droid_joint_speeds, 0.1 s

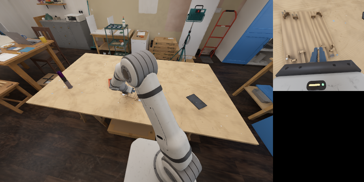R joints -47 38 104 -56 54 -71, 531 292 73, 50 -45 -74, -42 -87 25, 6. Torso joints 405. Base. Head 10 48. Camera 1 164 675, 66 12 -74, 18 -98 0

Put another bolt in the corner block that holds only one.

[-0.28, 0.00, 0.02, -0.53, -0.34, 0.59, 1.00, 0.000, 0.000, 0.000, 0.00, 0.00, 0.00]
